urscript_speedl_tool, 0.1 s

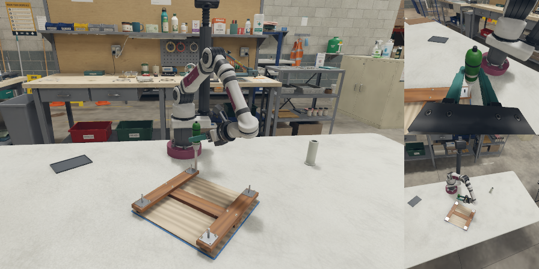R -18 344 848, -68 41 61, 67 0 74, 31. Camera 1278, 1 36 93, 100 -2 0

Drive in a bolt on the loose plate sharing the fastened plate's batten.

speedl(in_tool([0.004, 0.001, -0.003, 0.00, 0.00, 0.00]), a=5)
rq_move(255)
